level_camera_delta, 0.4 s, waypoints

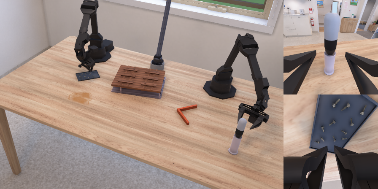R -302 1039 1686, 25 92 28, -73 -1 69, 13. L 545 942 1067, -63 29 -72, -76 1 65, 62. Camera 1085, 2 59 81, 100 -4 0

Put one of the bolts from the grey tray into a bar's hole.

R467498484498554501500 L500500500500500500500
